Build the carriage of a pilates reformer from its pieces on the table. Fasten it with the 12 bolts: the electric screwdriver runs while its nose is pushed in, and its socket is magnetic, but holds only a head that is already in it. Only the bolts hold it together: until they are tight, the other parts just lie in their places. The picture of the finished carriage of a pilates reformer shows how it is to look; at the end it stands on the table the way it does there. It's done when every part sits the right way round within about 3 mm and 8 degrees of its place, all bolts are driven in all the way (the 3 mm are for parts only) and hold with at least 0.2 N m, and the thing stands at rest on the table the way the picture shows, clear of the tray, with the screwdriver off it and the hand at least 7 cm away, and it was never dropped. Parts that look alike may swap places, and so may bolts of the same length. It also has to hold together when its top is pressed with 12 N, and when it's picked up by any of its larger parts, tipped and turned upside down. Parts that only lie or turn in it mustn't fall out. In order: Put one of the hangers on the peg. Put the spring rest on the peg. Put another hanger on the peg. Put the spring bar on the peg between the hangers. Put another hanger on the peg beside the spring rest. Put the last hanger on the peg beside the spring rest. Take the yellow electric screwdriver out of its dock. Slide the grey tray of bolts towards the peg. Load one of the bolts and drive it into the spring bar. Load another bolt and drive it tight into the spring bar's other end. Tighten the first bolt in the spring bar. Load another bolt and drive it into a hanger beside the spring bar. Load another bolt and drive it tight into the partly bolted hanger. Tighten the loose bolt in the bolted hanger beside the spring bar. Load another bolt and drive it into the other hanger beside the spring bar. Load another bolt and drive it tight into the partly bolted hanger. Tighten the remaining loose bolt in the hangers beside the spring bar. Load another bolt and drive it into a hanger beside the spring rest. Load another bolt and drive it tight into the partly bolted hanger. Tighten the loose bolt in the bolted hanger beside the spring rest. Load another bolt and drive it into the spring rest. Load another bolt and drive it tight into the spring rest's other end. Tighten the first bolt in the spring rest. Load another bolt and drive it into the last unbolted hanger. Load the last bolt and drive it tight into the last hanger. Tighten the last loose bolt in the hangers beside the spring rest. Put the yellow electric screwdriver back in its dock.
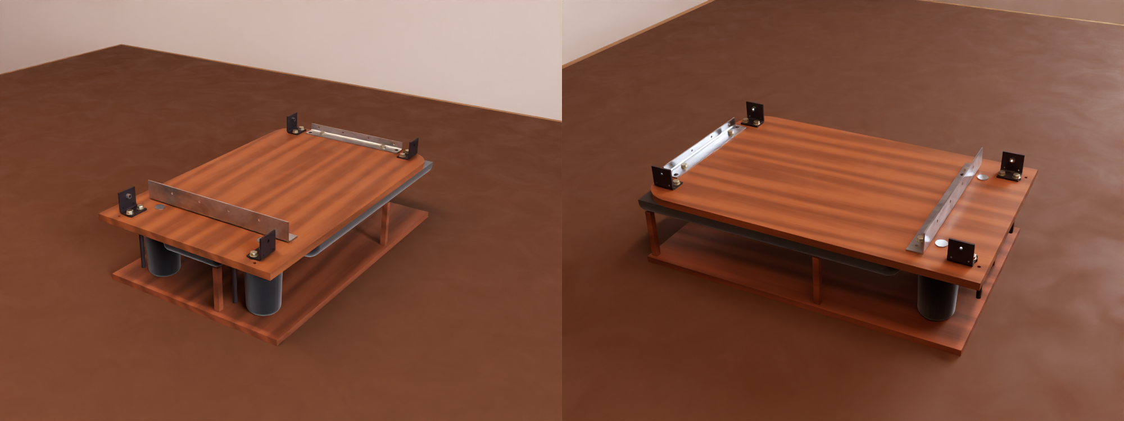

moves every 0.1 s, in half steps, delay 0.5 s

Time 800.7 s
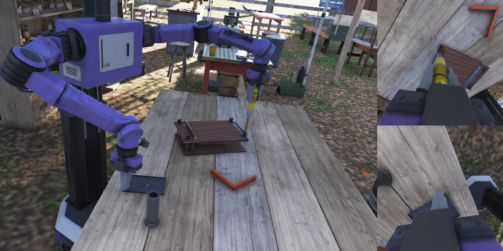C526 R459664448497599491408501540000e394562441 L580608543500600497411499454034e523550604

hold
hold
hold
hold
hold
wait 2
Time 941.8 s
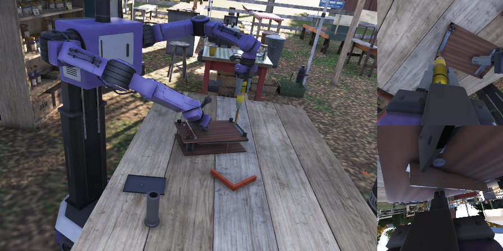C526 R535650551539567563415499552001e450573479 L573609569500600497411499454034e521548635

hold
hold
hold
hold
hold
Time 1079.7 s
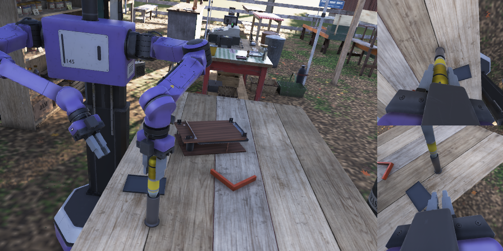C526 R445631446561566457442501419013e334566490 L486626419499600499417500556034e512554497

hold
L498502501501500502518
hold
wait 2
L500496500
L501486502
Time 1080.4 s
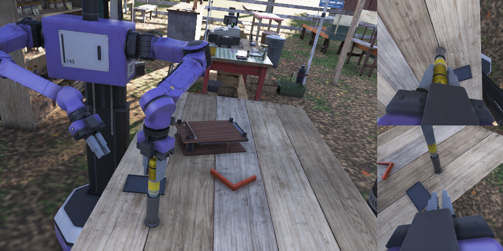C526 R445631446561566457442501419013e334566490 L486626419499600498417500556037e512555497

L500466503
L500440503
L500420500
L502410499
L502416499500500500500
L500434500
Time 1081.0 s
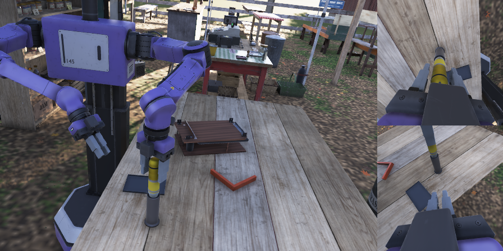C526 R445631446561566457442501419013e334566490 L486626419498600499417499556052e512555497

L501458502e500490503
L501480502
hold
L500498500
hold
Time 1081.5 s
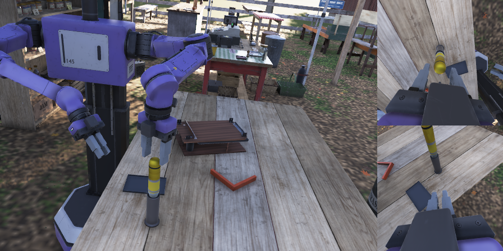C526 R445631446561566457442501419013e334566490 L486610419498600499417499556052e513548499

hold
hold
hold
hold
hold
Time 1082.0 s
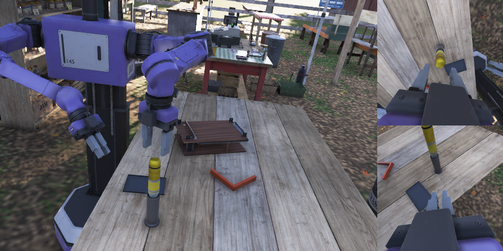C526 R445631446561566457442501419013e334566490 L486604419498600499417499556052e513547499

hold
hold
hold
hold
hold
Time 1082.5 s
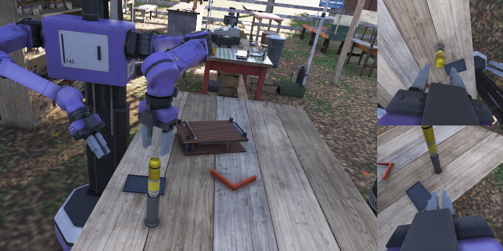C526 R445631446561566457442501419013e334566490 L486604419498600499417499556052e513547499

done
